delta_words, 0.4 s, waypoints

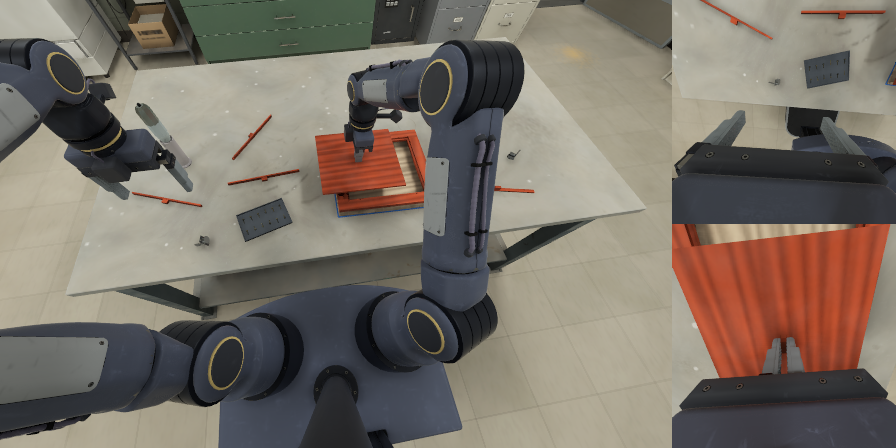R 68 597 537, 0 100 -1, 13 -1 -99, 8. L -349 407 285, 0 100 0, 99 0 16, 110. Base. Camera 689, 0 89 46, 100 0 0

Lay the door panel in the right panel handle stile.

R down 23 tipaway 0 close 8 L tipaway 0 B500500500
